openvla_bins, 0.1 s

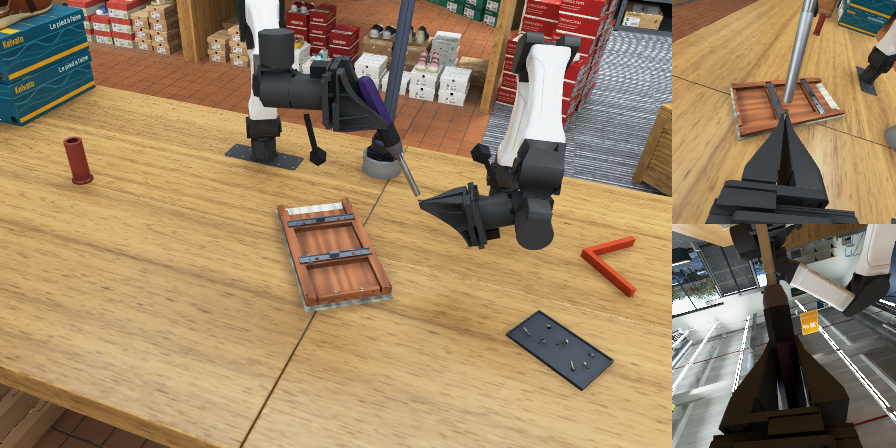R 74 -169 926, 98 9 -17, 19 -58 79, 27. L 160 -36 1006, -93 18 33, 17 -58 80, 1. Camera 725, 3 -81 -59

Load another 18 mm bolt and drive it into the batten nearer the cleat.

128 128 128 128 128 128 57 127 126 126 128 128 128 0
